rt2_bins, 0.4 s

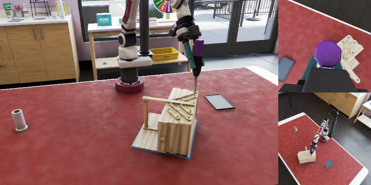R 460 195 285, 47 16 -87, 33 -94 0, 31. Camera 1202 -152 570, -88 15 -45, 18 98 -2

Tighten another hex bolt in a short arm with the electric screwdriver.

0 129 128 126 128 128 128 255
